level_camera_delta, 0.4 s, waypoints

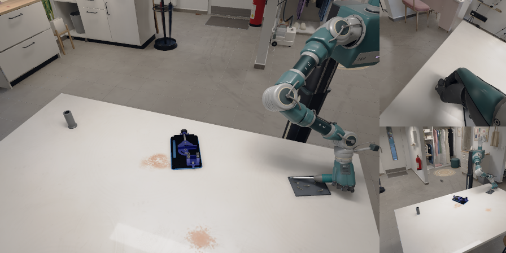R 647 875 596, 28 96 7, -24 13 -96, 0, tips 35 65 102, 20 39 66, 6 37 69, -9 30 67, -21 28 66. Base. Camera 886, 0 66 75, 100 0 0

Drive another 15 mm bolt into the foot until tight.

R497501501500500500500t499501500i500505491m500505487r498511486l499512481
